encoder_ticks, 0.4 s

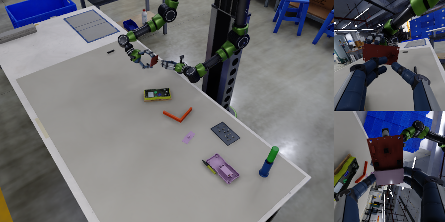R joints 10 16 59 49 -95 -140, 459 -92 940, -42 91 0, -31 -14 94, 56, tips 0 -37 145, 12 36 147, -12 37 147. L joints -10 -12 78 81 -83 -40, 384 -54 918, 49 -87 3, -81 -47 -34, 9, tips 0 13 145, 12 -13 146, -12 -12 146. Torso joints 743. Base. Camera 1230 1131 1995, -41 -56 -73, -81 59 0
2167,2228,2716,2605,963,460,56,0,-37,145,12,36,147,-12,37,147,1929,1911,2931,2968,1098,1589,9,0,13,145,12,-13,146,-12,-12,146,743,0,0,2048

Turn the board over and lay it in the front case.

2167,2228,2716,2605,963,460,41,0,-27,143,12,27,146,-12,30,145,1875,1946,2896,2996,1153,1585,8,0,13,146,12,-12,147,-12,-12,146,743,0,0,2048
